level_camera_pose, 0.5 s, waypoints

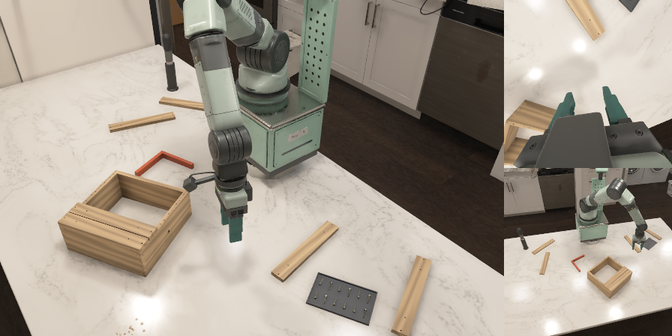R -49 765 742, -1 100 -9, 32 -9 -94, 54. Camera 913, 0 62 78, 100 0 0
R488691436499600491532491406054

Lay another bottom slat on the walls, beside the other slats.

R516703442500600496557496418054
